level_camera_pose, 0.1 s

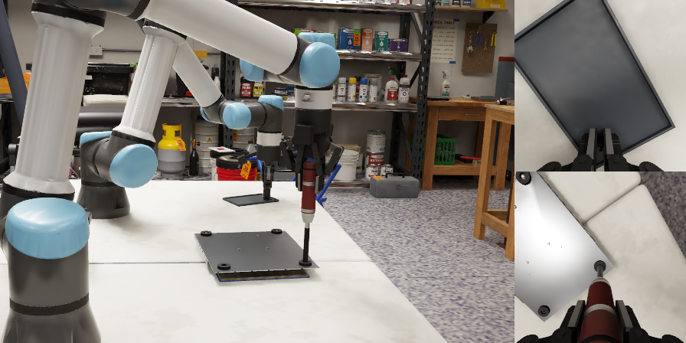R 119 276 1317, 1 100 1, 90 0 -44, 32. L 47 456 1979, -1 100 0, -3 0 100, 6. Camera 485, 1 19 98, 100 -4 0
R530569579501600501590500456032 L512614745499600500497500600006

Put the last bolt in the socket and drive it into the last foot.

R530570579501600501590500456022 L511612745499600500497500600000
